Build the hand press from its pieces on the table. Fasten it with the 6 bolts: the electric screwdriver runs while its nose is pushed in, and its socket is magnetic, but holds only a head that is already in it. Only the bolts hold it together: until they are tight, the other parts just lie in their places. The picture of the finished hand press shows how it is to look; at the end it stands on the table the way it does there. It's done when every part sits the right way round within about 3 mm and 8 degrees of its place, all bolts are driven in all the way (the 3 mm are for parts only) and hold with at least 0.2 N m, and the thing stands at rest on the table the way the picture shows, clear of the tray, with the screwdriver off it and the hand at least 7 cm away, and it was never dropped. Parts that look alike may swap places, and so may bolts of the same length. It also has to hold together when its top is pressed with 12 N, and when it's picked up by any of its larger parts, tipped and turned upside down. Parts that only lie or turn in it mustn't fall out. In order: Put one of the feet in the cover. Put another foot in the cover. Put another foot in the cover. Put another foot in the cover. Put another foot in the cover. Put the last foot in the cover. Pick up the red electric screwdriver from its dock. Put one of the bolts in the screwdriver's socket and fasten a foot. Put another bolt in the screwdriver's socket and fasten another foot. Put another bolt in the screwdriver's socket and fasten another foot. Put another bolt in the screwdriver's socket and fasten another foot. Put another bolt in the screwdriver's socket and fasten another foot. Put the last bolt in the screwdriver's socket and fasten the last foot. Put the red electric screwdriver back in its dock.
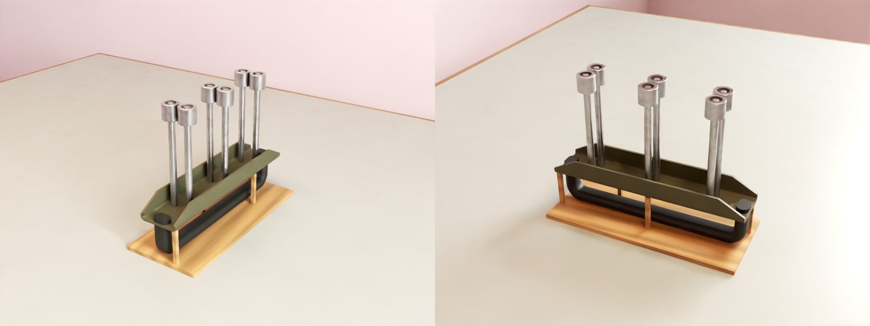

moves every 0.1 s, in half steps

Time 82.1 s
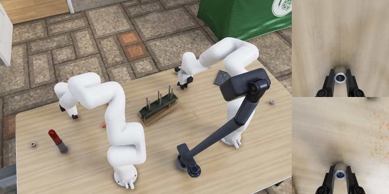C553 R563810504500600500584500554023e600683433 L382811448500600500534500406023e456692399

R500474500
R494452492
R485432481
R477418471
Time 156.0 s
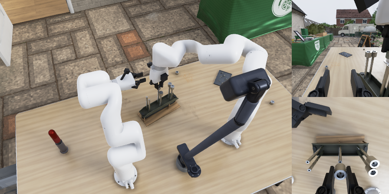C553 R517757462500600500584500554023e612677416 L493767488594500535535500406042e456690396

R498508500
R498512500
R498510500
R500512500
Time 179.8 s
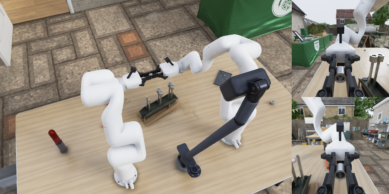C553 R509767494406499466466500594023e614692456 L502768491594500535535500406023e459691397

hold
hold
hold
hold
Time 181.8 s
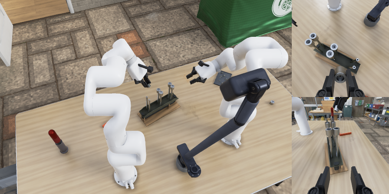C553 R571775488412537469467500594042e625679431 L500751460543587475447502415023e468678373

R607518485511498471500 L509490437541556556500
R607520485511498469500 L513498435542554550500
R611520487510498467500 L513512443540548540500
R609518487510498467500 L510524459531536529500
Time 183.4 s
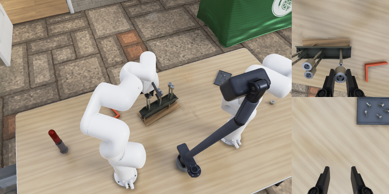C553 R666791475477597512548501588042e617677401 L503756445501600500416501446023e469676345

R609520483485552477500
R611520485485550479500
R607520485485546481500
R605522485485542483500
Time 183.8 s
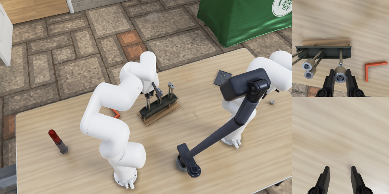C553 R689796471494600506576501565042e624676410 L503756445501600500416501446023e469676345

R596524487487532487500
R576522490492520490500
R556520493494512494500
R538516496 L500500500
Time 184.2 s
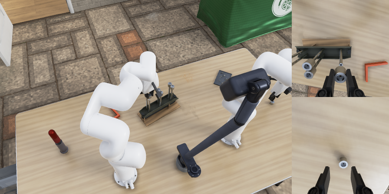C553 R703800469499600500584501554042e635677419 L503756445501600500416501446023e469676345

R520512499
hold
R500500502
R500500500
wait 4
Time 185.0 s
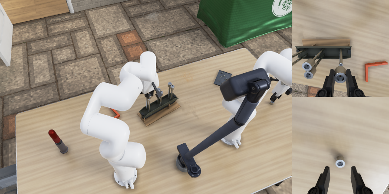C553 R706801469500600500584500554042e637678420 L503756445501600500416501446023e469676345

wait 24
L500502500
L500506500
L498510498
L498512498
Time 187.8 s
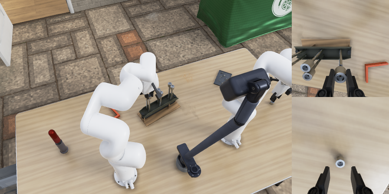C553 R706801469500600500584500554042e637678420 L502758445501600500416501446023e470676346

L498512498
L500510500
L500510500
L500510500
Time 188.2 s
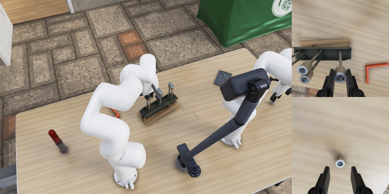C553 R706801469500600500584500554042e637678420 L502760445501600500416501446023e470676346

L500512498
L500512500
L500512500
L500512500
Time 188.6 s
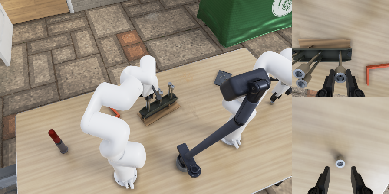C553 R706801469500600500584500554042e637678420 L502763445501600500416501446023e470676346

L500510500
L500510500
L500508500
L500506500
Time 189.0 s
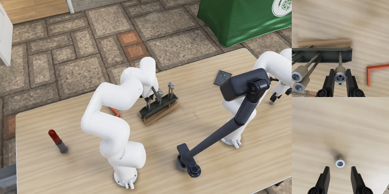C553 R706801469500600500584500554042e637678420 L502765445501600500416501446023e470676347

L500504500
hold
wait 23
L500502500500500502515
hold
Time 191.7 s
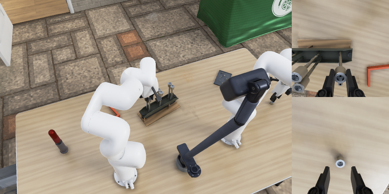C553 R706801469500600500584500554042e637678420 L502765445500600500416500446024e470676347

hold
hold
L500498500
R500508500 L500488500
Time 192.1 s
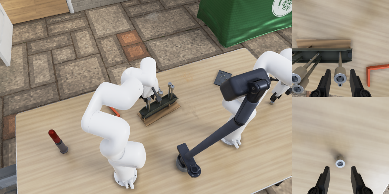C553 R706801469500600500584500554042e637678420 L502765445500600500416500446038e470676347

R500518500 L500476500
R498530498 L492464498
R500536498 L478462491500496500500
R500534498 L459466484500486500500
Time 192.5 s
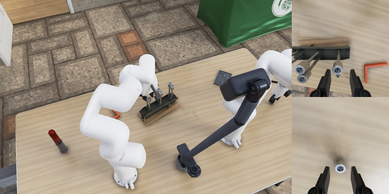C553 R706807469500600500584500554042e640679423 L500759444500600500417500445038e469676344

R502524500502500500460 L443472477500474500500
R500514500502500500460 L424478470500462500500
R500506498500500500460 L410480464500450500522e491514444
R500500500 L404484461498442500500
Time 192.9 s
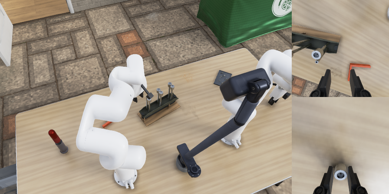C553 R706811469499600500584500554025e643680425 L485753438500600501434501425038e468679333

L400486459498434500500
L404490461500432500500
L402492461500428500500
L400494459498424500500
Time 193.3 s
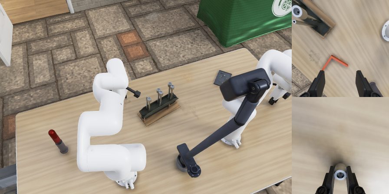C553 R706811469499600500584500554023e643680425 L463751429501600501481501402060e471683322

L402494459498424500500
L402494457498422500500
L400494457500420502500
L398496459500418502500
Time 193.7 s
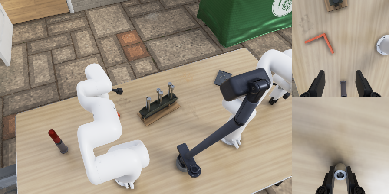C553 R706811469500600500584500554023e643680425 L441750419501600501540500408060e478685319

L402498459498420500500e535494522
L402498461498422500500
L400500461500424502500
L400502459500424502500
